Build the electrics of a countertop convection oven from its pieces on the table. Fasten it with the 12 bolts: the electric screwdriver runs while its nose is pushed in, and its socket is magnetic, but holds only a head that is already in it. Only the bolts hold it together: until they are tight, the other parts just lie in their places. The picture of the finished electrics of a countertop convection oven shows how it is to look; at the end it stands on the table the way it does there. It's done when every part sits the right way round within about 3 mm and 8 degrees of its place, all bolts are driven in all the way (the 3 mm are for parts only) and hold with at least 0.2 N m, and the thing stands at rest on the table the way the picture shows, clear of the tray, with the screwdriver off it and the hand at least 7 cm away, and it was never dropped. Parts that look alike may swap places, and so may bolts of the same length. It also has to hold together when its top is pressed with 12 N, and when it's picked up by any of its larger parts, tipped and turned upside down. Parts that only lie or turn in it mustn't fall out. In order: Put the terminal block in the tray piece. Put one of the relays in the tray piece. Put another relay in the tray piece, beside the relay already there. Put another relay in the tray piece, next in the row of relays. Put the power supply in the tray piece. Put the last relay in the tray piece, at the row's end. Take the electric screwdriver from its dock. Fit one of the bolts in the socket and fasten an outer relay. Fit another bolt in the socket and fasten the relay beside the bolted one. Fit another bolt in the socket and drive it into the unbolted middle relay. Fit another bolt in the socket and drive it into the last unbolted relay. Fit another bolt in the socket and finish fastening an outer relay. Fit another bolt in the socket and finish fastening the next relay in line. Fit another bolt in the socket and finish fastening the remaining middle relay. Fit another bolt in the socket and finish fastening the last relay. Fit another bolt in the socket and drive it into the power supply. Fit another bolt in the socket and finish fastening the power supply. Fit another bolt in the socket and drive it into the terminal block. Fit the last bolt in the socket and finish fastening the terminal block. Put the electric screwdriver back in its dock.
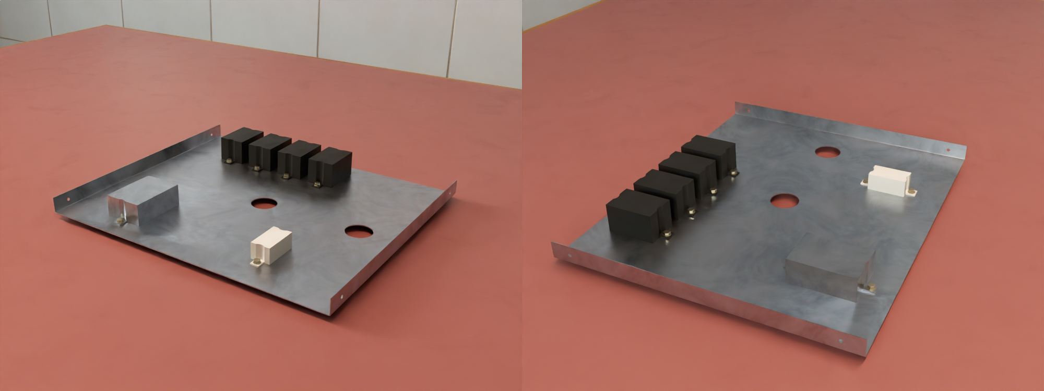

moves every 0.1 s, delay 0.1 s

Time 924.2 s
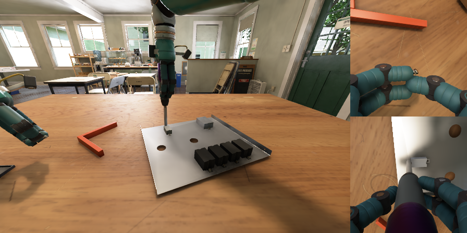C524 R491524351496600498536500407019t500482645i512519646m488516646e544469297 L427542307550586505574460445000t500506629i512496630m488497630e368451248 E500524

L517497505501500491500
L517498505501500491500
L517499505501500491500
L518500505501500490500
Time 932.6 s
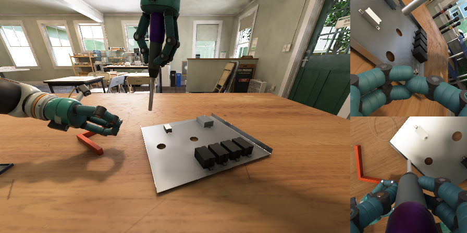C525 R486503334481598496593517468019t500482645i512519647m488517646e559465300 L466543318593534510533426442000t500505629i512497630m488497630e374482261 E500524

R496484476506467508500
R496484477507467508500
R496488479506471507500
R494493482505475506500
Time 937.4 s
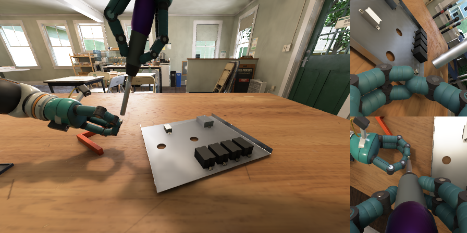C525 R480502319469595492586532540019t500482645i512519647m488517646e565471300 L466543318593534510533426442000t500505629i512497630m488497630e374483261 E500524

R498504503
R498505502
R498505500
R498504500 L500499500
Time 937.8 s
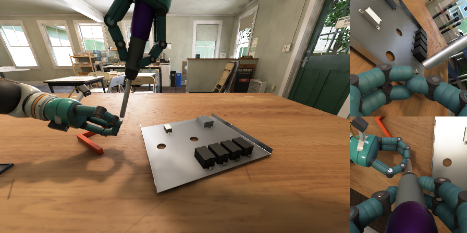C525 R479504320469595492586532540019t500482645i512519647m488517646e564471301 L466543318593534510533426442000t500505629i512497630m488497630e374483261 E500524

R498503500
R498502500
R499502499501498500500
R500501499502495500500
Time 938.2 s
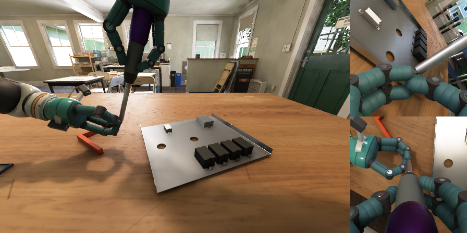C525 R478506320469595492586532540019t500482645i512519647m488517646e563472301 L466543318593534510533426442000t500505629i512497630m488497630e374482261 E500524

R500500500505486501500
R500500500510473501500
R500501500513464501500
R500501500514461501500
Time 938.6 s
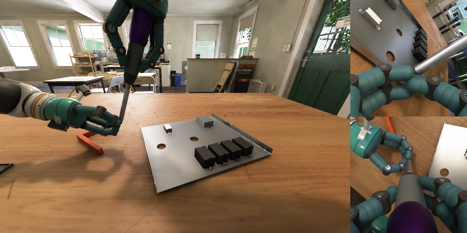C525 R478506320470595493570527566019t500482645i512519647m488517646e563473301 L466543318593534510533426442000t500505629i512497630m488497630e374482261 E500524

hold
R500499500497510500500
R500499500488534499500
R499499500484544499500 L500500500
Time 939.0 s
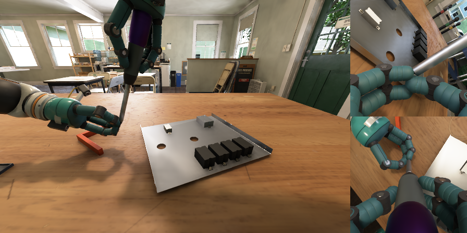C525 R478507320470595493562525575019t500482645i512519647m488517646e563473301 L466543318593534510533426442000t500505629i512497630m488497630e374482261 E500524

R499500500484546499500
R499500500483547498500
R500499500483546498500 Lt500498499i500502499
R500499500484545498500e502504499 Lt500497498
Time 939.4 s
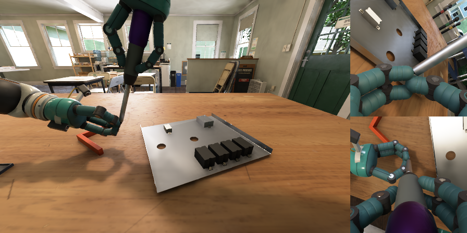C525 R477507320468594491594533511019t500482645i512519647m488517646e564473301 L466543318593534510533426442000t500505629i512497630m488497630e374483261 E500524

R500499500490528499500
R499500500500499500500
R500500500505485501500
R500499499504490500500
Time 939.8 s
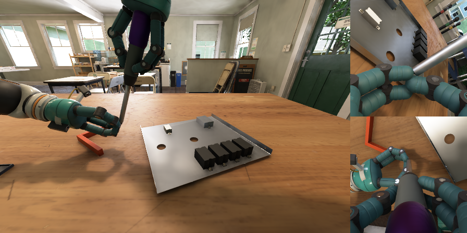C524 R478502320466594492593532484019t500482645i512519647m488517646e565469299 L466538317594534509533426441000t500505629i512497630m488497630e374478262 E500524

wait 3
Lm500501499
Lt500498499i500501499
Lt500499500
L499501499m500501500
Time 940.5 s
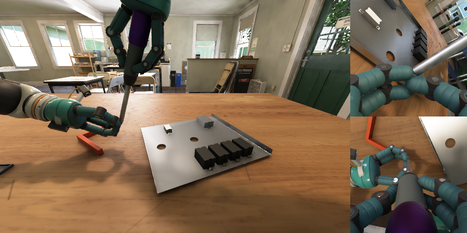C524 R478502319467594492594532490019t500482645i512519647m488517646e564469299 L467538317594534509533426441000t500505629i512497630m488497630e374478262 E500524

L498502499i500501500
L498505499t500500499m500501500
L497508499m500500499
L497508499t500501500i500500499
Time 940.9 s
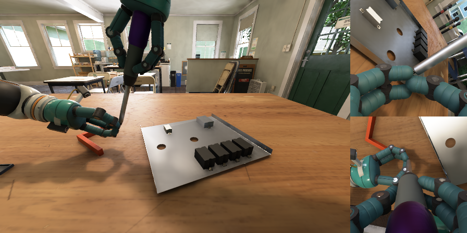C524 R478502319467594492594533490019t500482645i512519647m488517646e564469299 L466539317594534509533426441000t500506629i512496631m488497631e374478261 E500524

L497508500t500500501
L498506500t500499500
Lt500499500
R500499500 Lm500501500
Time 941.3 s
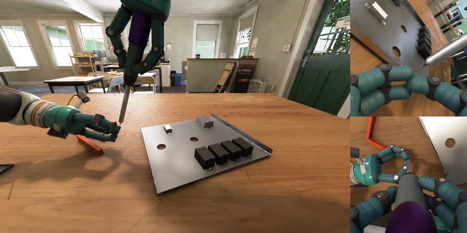C524 R478502319467594492594532490019t500482645i512519647m488517646e564469299 L465542317594534509533426441000t500506629i512497630m488496630e375480261 E500524

hold
hold
hold
hold
hold
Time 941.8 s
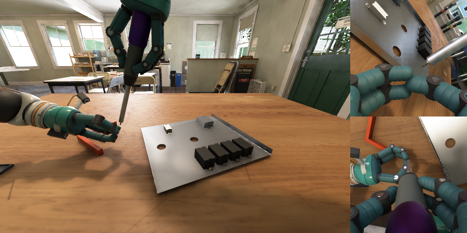C524 R478502319467594492594532490019t500482645i512519647m488517646e564469299 L465542317594534509533426441000t500506629i512496630m488496630e375480261 E500524

hold
hold
hold
hold
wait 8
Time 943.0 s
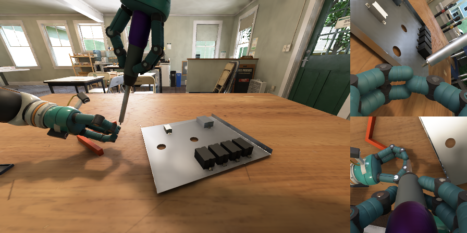C524 R478502319467594492594532490019t500482645i512519647m488517646e564469299 L465542317594534509533426441000t500506629i512496630m488496630e375480261 E500524

hold
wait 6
Lt500499499i500501500m500502499
R502500502499503499500 L496497499t500493495i500505497m500506496
R504500505498507498500 L491494498t500491494i500507496m500508496
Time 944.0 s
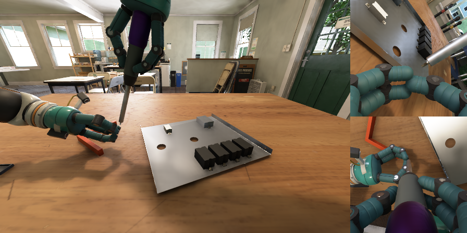C524 R478502319467594492594532490019t500482645i512519647m488517646e564469299 L465542317594534509533426441000t500506629i512497630m488496630e375480261 E500524

R507501509497513496500 L484490496t500496496i500503497m500503497
R511503513496519494500 L476487495t500502500i500497501m500498500
R513504516495524491500 L469484494t500514502i500486502m500486501
R515505518495528490500 L463481494t500506502i500493502m500494501
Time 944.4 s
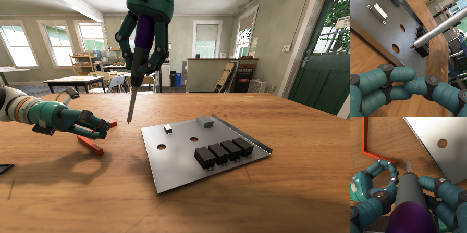C524 R481503323471595493592526471019t500482645i512519647m488517646e564468299 L458538316593534509533426441000t500504627i512498628m488497629e371476257 E500524

R515506517495530490500 L460479494t500511501i500488501m500488501
R517506517496531490500 L461478494t500503501i500495501m500496501e491478482
R516505518497531490500 L467480494t500511500i500488500m500489500
R516505518498530491500 L472483494t500503500i500497500m500497500
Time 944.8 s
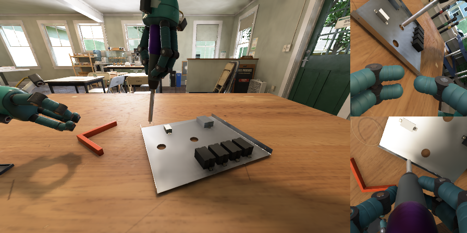C524 R488506331483599496573510432019t500482645i512519647m488517646e563465299 L441530313593534509533426441012t500515629i512486630m488486631e367468249 E500524

R513506516499526492500 L480489496t500510501i500490500m500491500
R510511512499520494500 L489495498t500509500i500491500m500491500
R506515508499513496500 L496498499
R504517505500507497500
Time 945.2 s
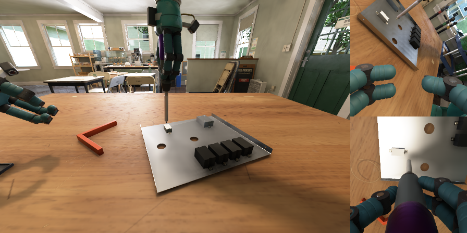C525 R493514339494600498543501410019t500482645i512519647m488517646e559469301 L432529311593534510534426442031t500525630i512477631m488477631e365468243 E500524

R502517502500503499500i500473487 Lt500502500i500498500
R501515500
R500510500500500500500
R500506501
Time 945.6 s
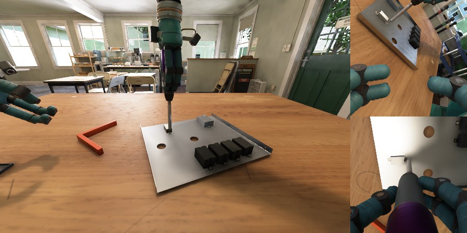C525 R494522340496600498537499407019t500482645i512519647m488516646e559472301 L431529311593534510533426442040t500529629i512472631m488472631e365468243 E500524

R500502501
hold
hold
hold
hold
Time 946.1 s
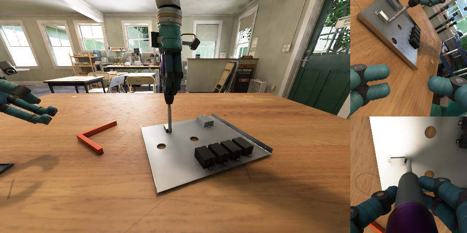C525 R494524340496600498537499407019t500482645i512519647m488516646e559473301 L431529311593534510533426442040t500529629i512472631m488472631e365468243 E500524

hold
hold
hold
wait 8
R500499501
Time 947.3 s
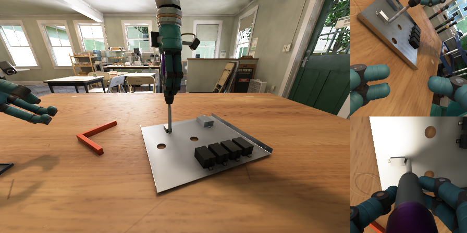C525 R494524340496600498537499407019t500482645i512519647m488516646e559473301 L431529311593534510533426442040t500529629i512472631m488472631e365468243 E500524

R499499503
R498499503
R498500502
hold
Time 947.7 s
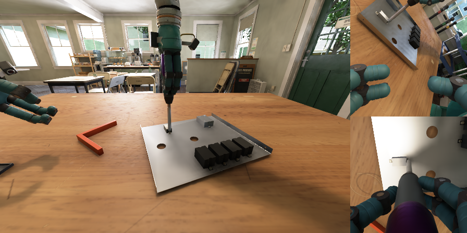C525 R494524341496600498537499407019t500482645i512519647m488516646e558473301 L431529311593534510533426442040t500529629i512472631m488472631e365468243 E500524

R500500501
R500500501
R500501501
R500502500
